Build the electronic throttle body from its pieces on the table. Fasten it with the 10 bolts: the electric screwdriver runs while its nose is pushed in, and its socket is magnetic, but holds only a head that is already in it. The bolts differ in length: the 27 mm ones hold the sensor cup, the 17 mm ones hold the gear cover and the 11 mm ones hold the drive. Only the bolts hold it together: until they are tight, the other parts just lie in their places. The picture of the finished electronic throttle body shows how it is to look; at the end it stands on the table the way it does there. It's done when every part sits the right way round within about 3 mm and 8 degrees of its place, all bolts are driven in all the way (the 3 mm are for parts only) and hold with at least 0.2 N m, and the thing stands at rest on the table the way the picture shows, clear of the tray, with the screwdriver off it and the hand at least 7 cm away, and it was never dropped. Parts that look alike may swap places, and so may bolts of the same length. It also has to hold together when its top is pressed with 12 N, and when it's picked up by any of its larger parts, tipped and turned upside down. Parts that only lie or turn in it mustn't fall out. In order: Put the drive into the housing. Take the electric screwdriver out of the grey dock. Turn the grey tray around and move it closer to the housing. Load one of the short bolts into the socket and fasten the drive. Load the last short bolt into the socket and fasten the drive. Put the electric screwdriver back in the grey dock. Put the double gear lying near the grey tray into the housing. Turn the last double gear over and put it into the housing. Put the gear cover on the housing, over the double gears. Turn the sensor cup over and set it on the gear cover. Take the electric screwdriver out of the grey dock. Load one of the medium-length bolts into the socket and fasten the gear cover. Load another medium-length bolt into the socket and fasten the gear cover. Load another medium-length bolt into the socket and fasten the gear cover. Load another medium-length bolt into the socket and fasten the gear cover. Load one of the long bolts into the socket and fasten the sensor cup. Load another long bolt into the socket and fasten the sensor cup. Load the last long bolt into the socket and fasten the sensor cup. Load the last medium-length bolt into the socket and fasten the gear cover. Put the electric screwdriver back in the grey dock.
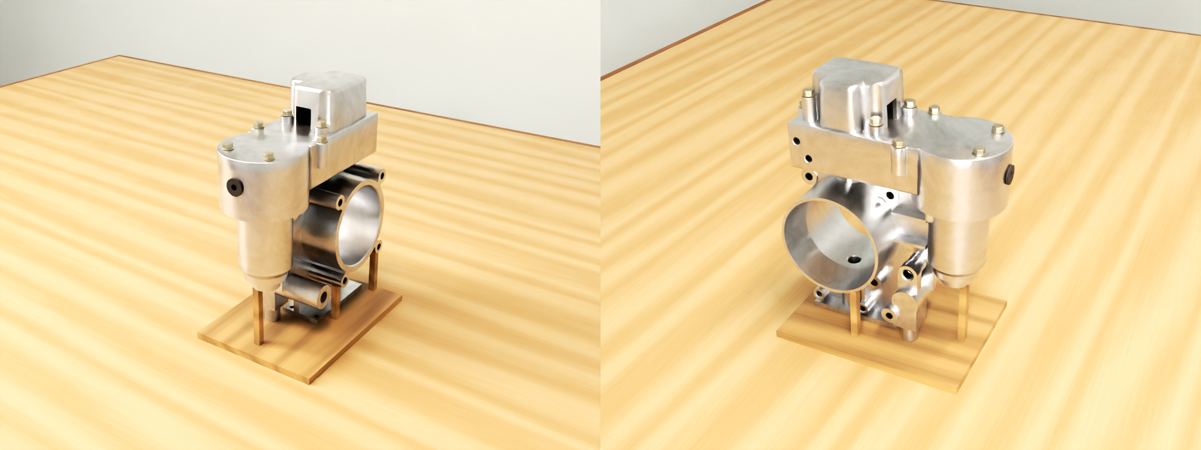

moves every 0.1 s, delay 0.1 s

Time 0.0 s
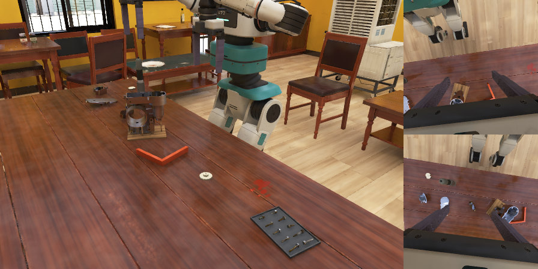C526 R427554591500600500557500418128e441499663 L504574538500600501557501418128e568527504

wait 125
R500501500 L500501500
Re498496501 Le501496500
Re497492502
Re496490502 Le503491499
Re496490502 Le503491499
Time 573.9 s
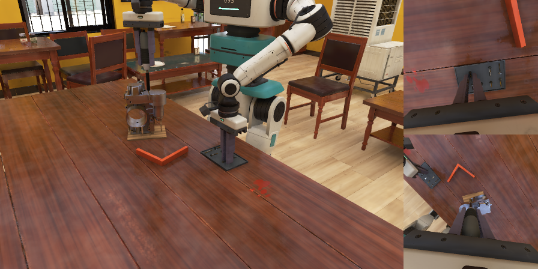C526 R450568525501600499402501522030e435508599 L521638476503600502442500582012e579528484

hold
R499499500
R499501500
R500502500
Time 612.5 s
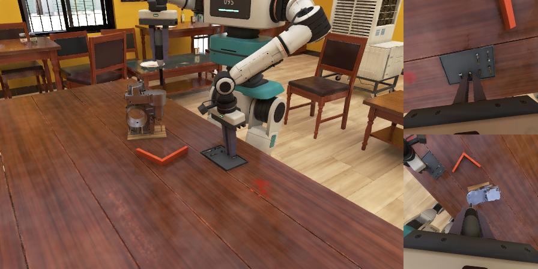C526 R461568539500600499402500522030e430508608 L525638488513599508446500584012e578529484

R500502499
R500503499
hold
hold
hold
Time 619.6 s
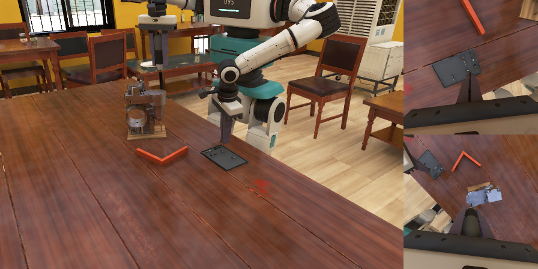C526 R460572539500600499402501522030e430510608 L518627495498598519464481591003e586526483

L468476526511520525500e517507502
R500505499 L469474525509519527500
R500506499 L471474526507518528500
L472474527506517529500
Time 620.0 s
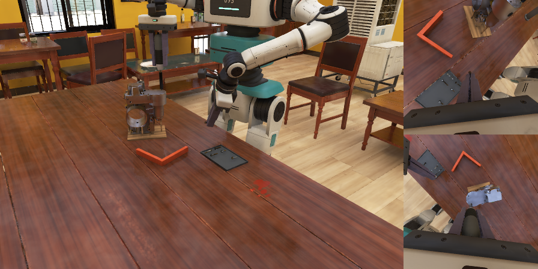C526 R460572539500600500402501522030e430509608 L505615507472588539504460592003e593529484

L471473526504516530500
L471475525503514530500
R500506500 L471475524502513531500
L472474524500511532500
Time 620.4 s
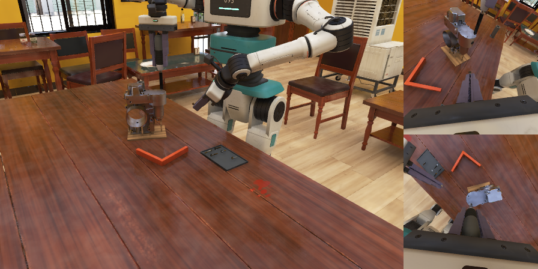C526 R460573539500600500402500522030e430510608 L492604519449566554543465583003e598537486

L474474523499509530500
R499506499 L477476522499507528500
L483482516499505521500
L490488508499502513500
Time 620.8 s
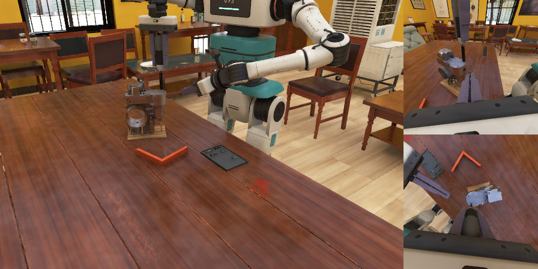C526 R460573539500600499402500522030e430510608 L481592529433539563565490575003e599549489

L495494503499501506500
R500506500 L498499501500501502500
hold
hold
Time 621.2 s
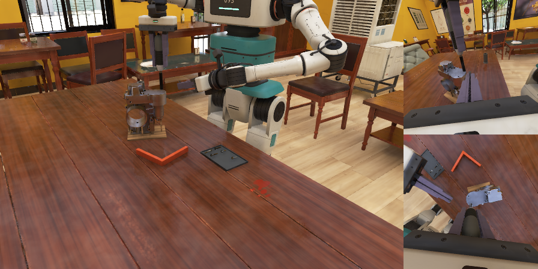C526 R460573539500600499402500522030e430510608 L479589531430531564568500574003e599552491

R499507499
hold
hold
R500508500
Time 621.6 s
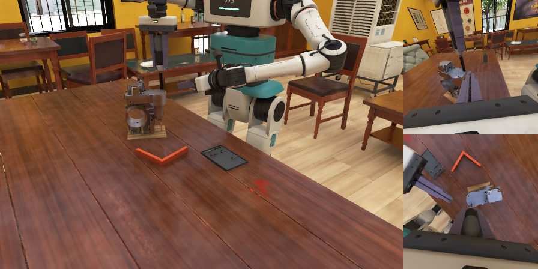C526 R460573539500600499402500522030e430510608 L479589531430531564568499574003e599552491

hold
hold
hold
hold
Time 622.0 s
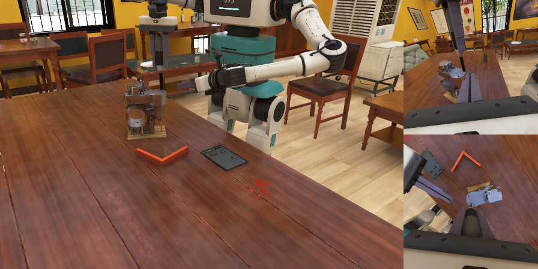C526 R460573539500600499402500522030e430510608 L479589531430531564568499574003e599552491

R499507500
hold
R499507500
hold
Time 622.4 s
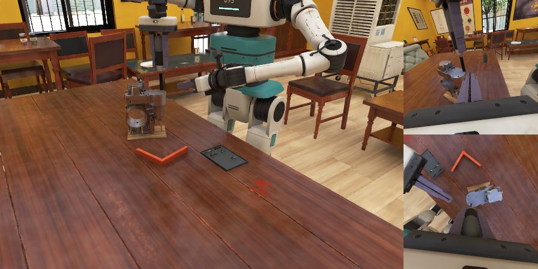C526 R460573539500600499402500522030e430510608 L479589531430531564568499574003e599552491

R499507500
hold
R499507500
hold
